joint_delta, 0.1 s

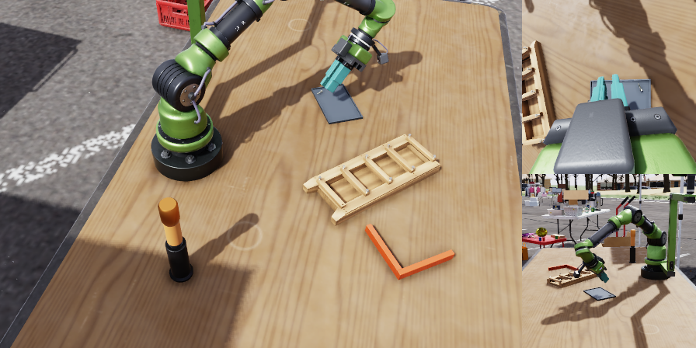R joints -55 56 -20 67 -35 126 137, 299 273 73, -43 -50 -75, -61 78 -17, 13. Camera 374 -795 888, -16 65 -74, 97 24 1

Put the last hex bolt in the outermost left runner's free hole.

R503587546373396659358500
